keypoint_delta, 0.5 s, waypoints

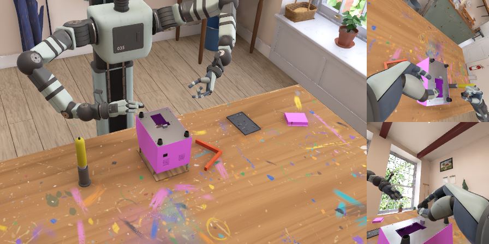R -105 951 1257, 86 30 42, 50 -67 -54, 7, tips 13 25 105, 13 52 106, 6 36 56, -8 35 50. L 100 925 1337, -91 15 -38, -38 -64 66, 17, tips 12 -18 104, 13 -61 106, 6 -36 62, -9 -34 56. Base. Camera 1218, 4 63 78, 100 -7 0

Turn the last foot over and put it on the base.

R586508523514432508502440512t500507498i501493499m500500500r500500500 L455515491508464481504468483t500500500i500500499m500500500r500500500 B500500500
